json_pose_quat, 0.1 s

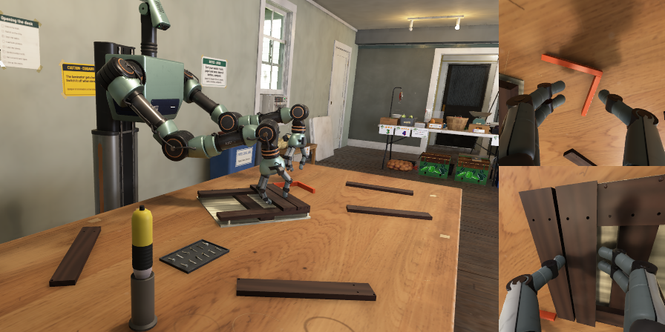R 647 -156 813, 15 18 -97, -76 -60 -23, 49, tips 0 -34 146, 12 32 146, -12 32 146. L 657 181 852, 1 -4 -100, 58 81 -2, 49, tips 0 34 145, 12 -33 146, -12 -33 146. Base. Camera 870 -1310 1168, -26 94 -21, 96 28 5
{"right": {"position": [0.647, -0.156, 0.813], "rotation": [0.116, -0.894, 0.431, -0.030], "gripper": 0.049, "thumb": [0.000, -0.034, 0.146], "index": [0.012, 0.032, 0.146], "middle": [-0.012, 0.032, 0.146]}, "left": {"position": [0.657, 0.181, 0.852], "rotation": [0.012, 0.307, 0.952, -0.016], "gripper": 0.049, "thumb": [0.000, 0.034, 0.145], "index": [0.012, -0.033, 0.146], "middle": [-0.012, -0.033, 0.146]}, "base": [0.000, 0.000, 0.000]}

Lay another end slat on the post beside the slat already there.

{"right": {"position": [0.645, -0.158, 0.821], "thumb": [0.000, -0.033, 0.146], "index": [0.012, 0.033, 0.146], "middle": [-0.012, 0.033, 0.146]}, "left": {"rotation": [0.011, 0.306, 0.952, -0.016], "index": [0.012, -0.032, 0.146]}}
